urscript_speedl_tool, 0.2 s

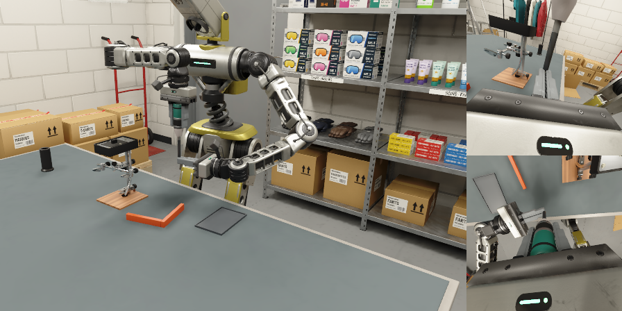R -171 332 1269, -1 100 0, -88 -1 47, 34. L -164 461 1266, -92 -1 40, 40 0 92, 1. Base. Camera 595, 1 33 94, 100 -2 0

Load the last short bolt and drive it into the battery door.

speedl(in_tool([0.000, 0.000, 0.000, 0.00, 0.00, 0.00]), a=5) # right
rq_move(255) # right
speedl(in_tool([0.000, 0.000, 0.000, 0.00, 0.00, 0.00]), a=5) # left
rq_move(255) # left
set_base([0.000, 0.000, 0.00])
